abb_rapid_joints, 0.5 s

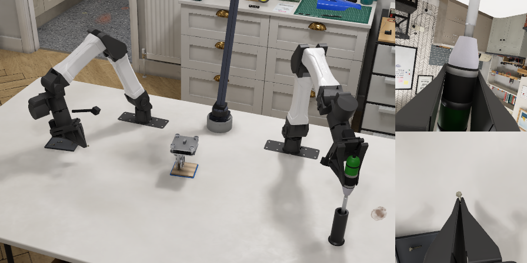R joints -30 22 97 64 70 43, 380 -382 61, 12 32 -94, 94 25 21, 2. L joints -27 4 100 11 90 -1, 500 524 222, 81 41 -42, -45 89 1, 36. Camera 1810 527 1150, -80 -27 -53, -33 94 2
T_ROB_R: MoveAbsJ [-29.5,22.3,96.8,64.2,69.9,43.2], vmax, fine, tool0;
T_ROB_R: g_MoveTo 1.8;
T_ROB_L: MoveAbsJ [-27.0,4.1,100.3,10.7,89.9,-0.6], vmax, fine, tool0;
T_ROB_L: g_MoveTo 35.7;

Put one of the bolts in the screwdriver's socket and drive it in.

T_ROB_R: MoveAbsJ [-19.8,20.9,102.5,65.8,52.2,50.5], vmax, fine, tool0;
T_ROB_R: g_MoveTo 0.0;
T_ROB_L: MoveAbsJ [-23.4,4.1,89.2,20.8,88.6,-1.1], vmax, fine, tool0;
T_ROB_L: g_MoveTo 25.7;
